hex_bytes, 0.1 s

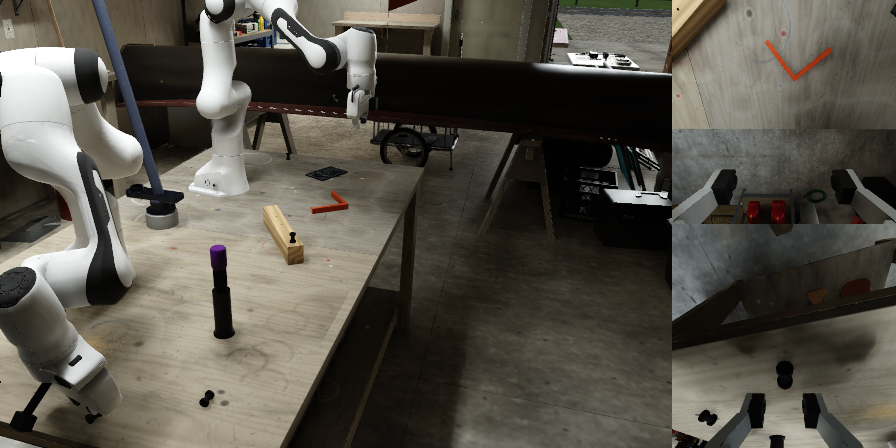R -432 700 798, 13 97 22, -86 0 51, 31. L 83 438 1793, 0 100 -1, 29 0 96, 80. Camera 1511, 1 40 92, 100 -2 0

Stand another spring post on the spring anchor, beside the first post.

8007F781A8008007FF9CC8008018008008007FF000
